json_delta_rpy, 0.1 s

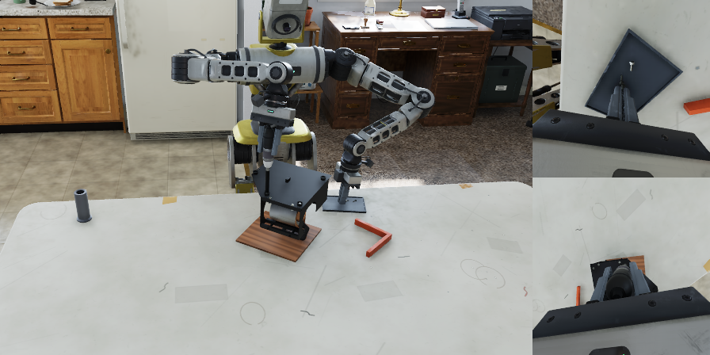R 528 -124 339, 28 -18 -94, -53 -85 0, 30. L 305 185 16, 2 -12 -99, 99 13 0, 2. Base. Camera 1886 -377 1037, -85 16 -49, 17 99 3

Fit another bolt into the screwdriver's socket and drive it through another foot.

{"right": {"grip": 0.00}, "left": {"grip": 0.00}}
